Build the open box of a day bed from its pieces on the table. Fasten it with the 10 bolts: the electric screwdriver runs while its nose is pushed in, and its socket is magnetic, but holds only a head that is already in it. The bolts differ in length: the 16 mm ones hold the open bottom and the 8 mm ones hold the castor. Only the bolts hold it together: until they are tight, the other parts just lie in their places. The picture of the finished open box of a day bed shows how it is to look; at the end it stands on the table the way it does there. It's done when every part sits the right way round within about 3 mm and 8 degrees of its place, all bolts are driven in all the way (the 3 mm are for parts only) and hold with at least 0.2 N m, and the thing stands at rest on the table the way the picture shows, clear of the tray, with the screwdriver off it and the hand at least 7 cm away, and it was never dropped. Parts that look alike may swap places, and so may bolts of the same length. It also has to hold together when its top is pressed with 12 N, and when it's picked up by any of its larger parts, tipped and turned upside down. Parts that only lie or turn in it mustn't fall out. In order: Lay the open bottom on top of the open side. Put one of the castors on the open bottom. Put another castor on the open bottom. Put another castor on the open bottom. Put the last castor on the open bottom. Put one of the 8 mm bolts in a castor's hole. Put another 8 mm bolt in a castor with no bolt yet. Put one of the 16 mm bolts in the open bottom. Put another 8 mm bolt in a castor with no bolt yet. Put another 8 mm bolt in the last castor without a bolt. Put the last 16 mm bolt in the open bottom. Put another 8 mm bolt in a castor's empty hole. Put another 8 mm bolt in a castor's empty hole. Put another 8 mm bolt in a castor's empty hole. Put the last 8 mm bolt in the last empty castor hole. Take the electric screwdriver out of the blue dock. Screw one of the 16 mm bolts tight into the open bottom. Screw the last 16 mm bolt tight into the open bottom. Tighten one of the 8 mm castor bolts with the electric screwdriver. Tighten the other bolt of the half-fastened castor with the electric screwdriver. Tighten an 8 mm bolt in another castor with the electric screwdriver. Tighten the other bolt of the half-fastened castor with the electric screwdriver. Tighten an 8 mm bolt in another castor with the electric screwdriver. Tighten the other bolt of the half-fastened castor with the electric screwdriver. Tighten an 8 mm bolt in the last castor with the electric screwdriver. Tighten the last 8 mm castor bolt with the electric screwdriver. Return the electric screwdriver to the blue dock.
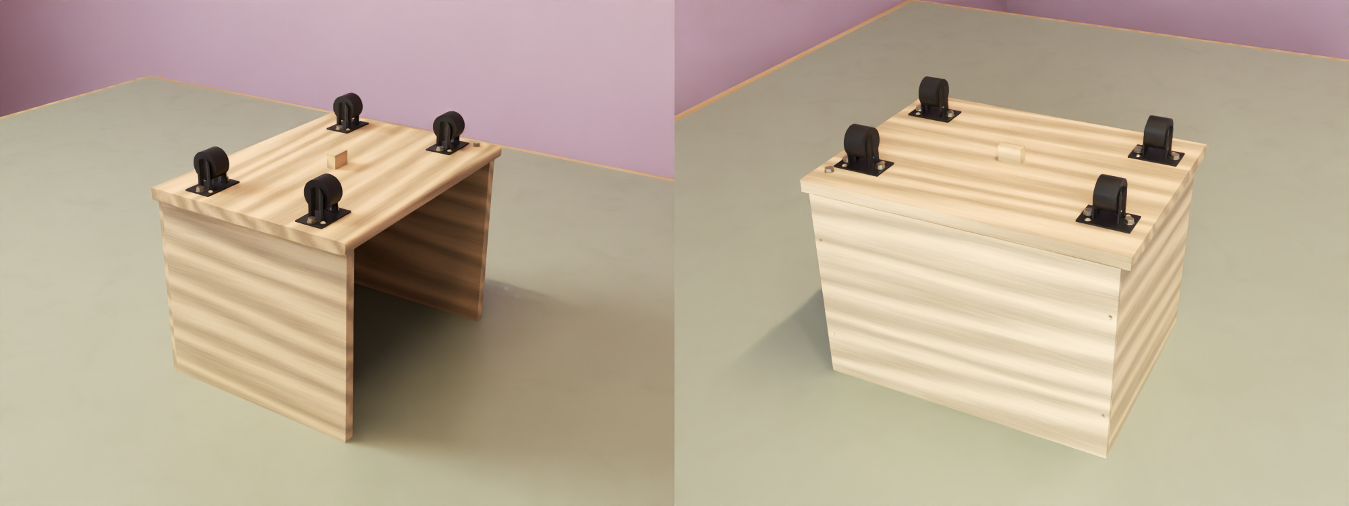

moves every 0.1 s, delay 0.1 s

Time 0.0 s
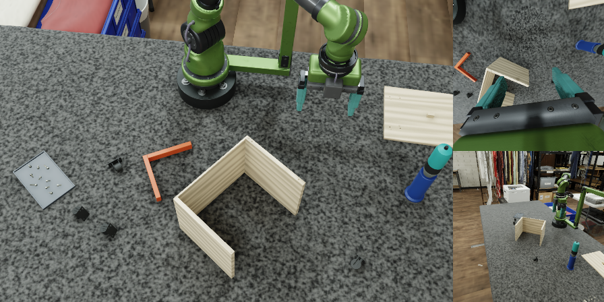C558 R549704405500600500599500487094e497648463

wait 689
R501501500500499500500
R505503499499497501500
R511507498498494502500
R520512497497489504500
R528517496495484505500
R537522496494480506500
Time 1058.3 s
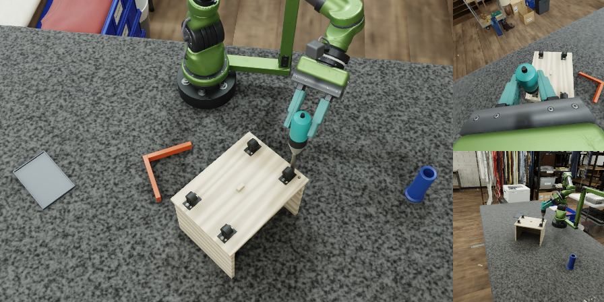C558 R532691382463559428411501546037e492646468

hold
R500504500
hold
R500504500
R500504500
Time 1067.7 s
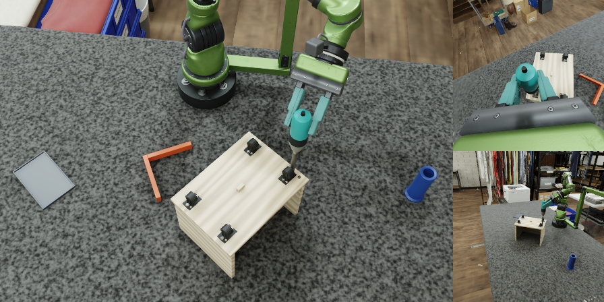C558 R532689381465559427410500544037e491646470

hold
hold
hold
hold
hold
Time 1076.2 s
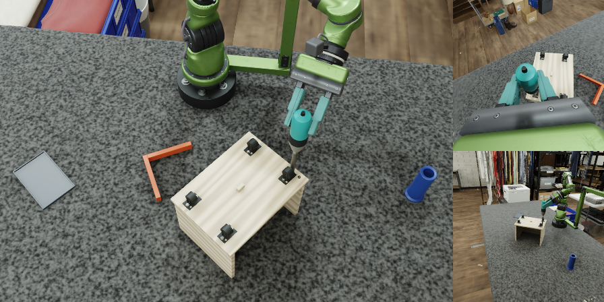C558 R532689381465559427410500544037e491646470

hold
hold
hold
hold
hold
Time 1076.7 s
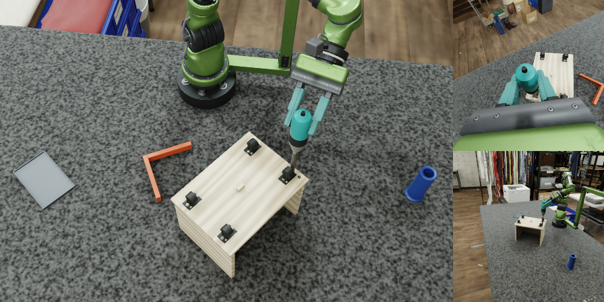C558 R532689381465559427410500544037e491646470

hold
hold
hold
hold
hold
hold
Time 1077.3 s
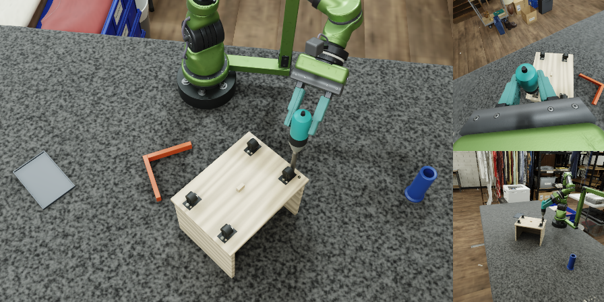C558 R532689381465559427410500544037e491646470

hold
hold
hold
hold
hold
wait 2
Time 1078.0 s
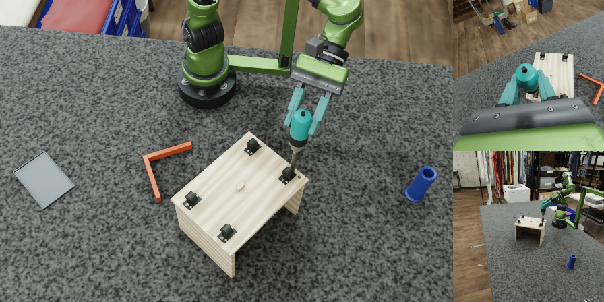C558 R532689381465559427410500544037e491646470

hold
hold
hold
hold
hold
hold
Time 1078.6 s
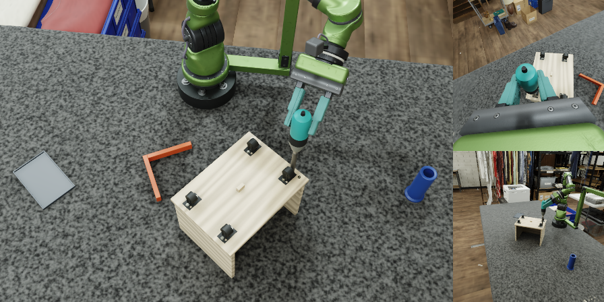C558 R532689381465559427410500544037e491646470

hold
hold
hold
hold
hold
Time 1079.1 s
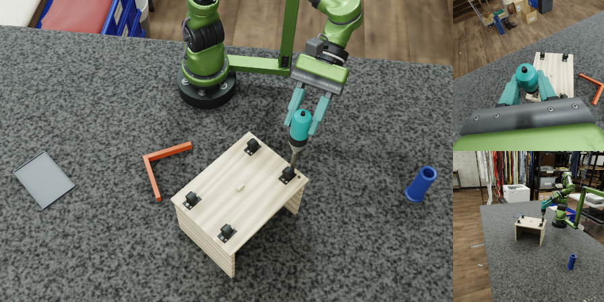C558 R532689381465559427410500544037e491646470

hold
hold
hold
hold
hold
hold
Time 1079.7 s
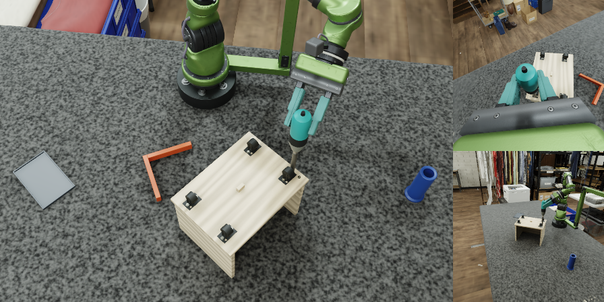C558 R532689381465559427410500544037e491646470

hold
hold
hold
hold
hold
hold
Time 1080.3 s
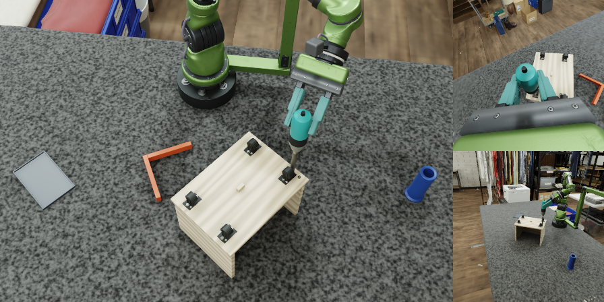C558 R532689381465559427410500544037e491646470

hold
hold
hold
hold
hold
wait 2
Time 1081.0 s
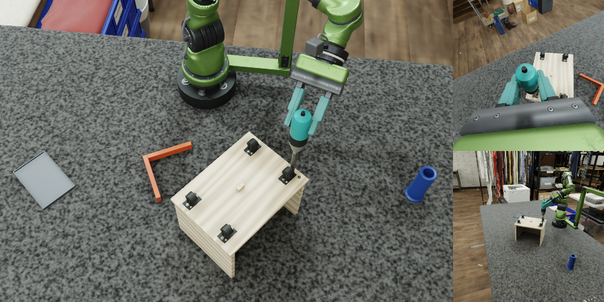C558 R532689381465559427410500544037e491646470

hold
hold
hold
hold
hold
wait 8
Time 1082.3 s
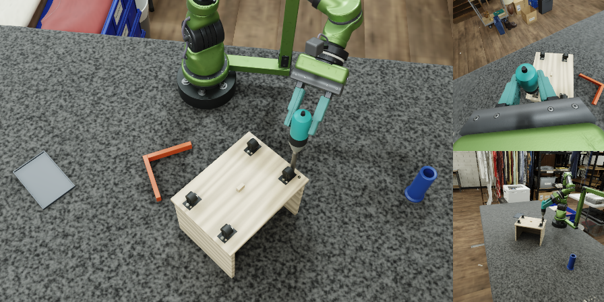C558 R532689381465559427410500544037e491646470

hold
hold
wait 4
R500498500
R501495501
R501490501
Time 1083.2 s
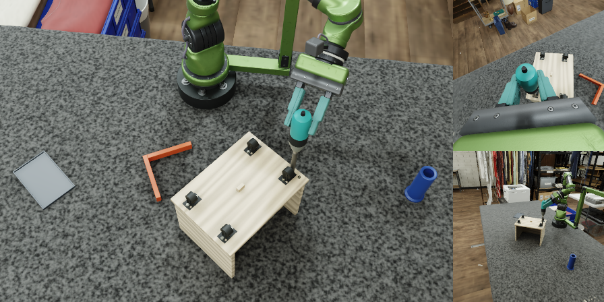C558 R532689381465559427410500544037e491646470

R502480502
R501471501
R498468499
R495474495499501500500
R490492490499503500500
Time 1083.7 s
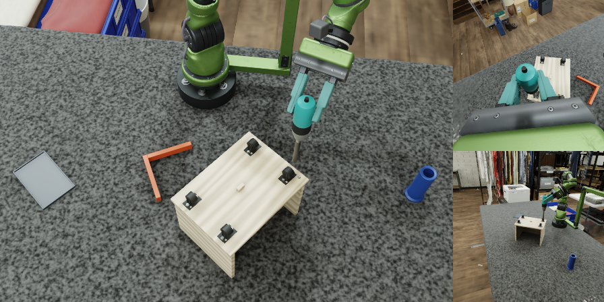C558 R532678382465559427410500543037e491645470

R486509486500503500500
R487518488
R492516492
R497509497
hold
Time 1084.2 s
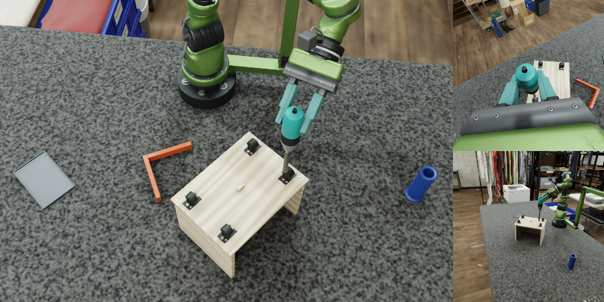C558 R527681376463559428411501546037e490646469

hold
R500499500
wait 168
R500500501
R497504503498500498500
R494509505496500496500
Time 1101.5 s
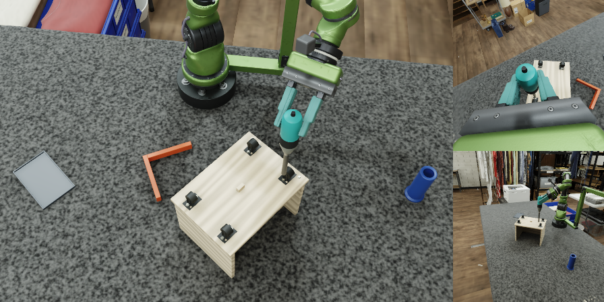C558 R526682376463559428411501546037e490646469

R492513507495500494500
R492515508496500494500
R495511506498500496500
R498505504
hold
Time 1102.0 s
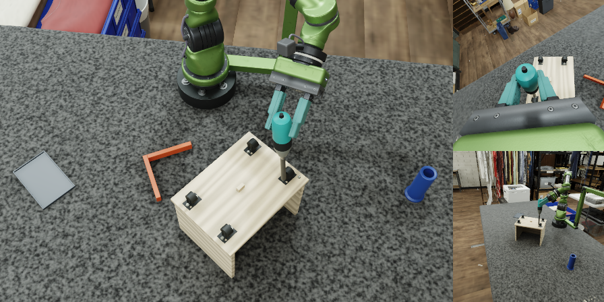C558 R523689379468558425412512546037e487645476

hold
R501499500499500500500
hold
hold
hold
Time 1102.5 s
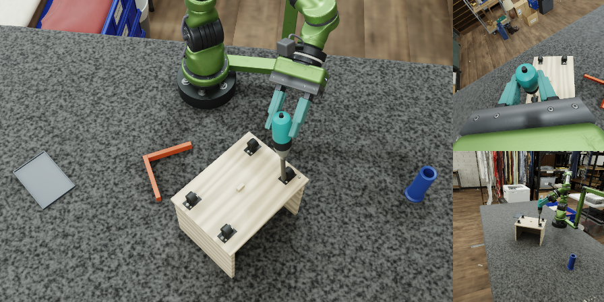C558 R523689379468557424412512546037e486645477

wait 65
R500500500
R499501501
R500503501
R500503500
R501502500
R500502501
R500502500
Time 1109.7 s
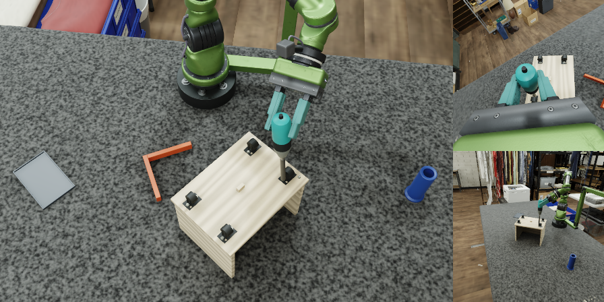C558 R523690380468557424412512546037e486645477

hold
hold
R500502500
hold
hold
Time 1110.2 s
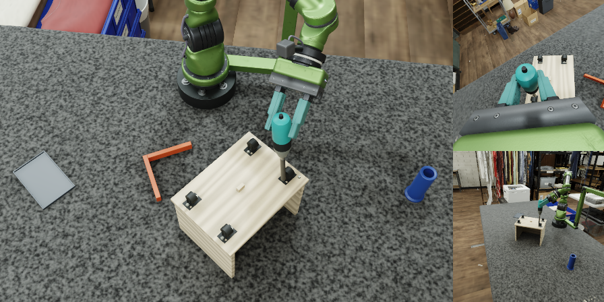C558 R523690380468557424412512546037e486645477

hold
hold
hold
hold
hold
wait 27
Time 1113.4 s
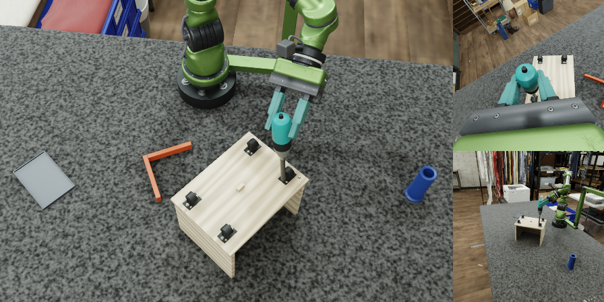C558 R523690380468557424412512546037e486645477

hold
hold
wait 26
R499502499
R498502499
R498502499
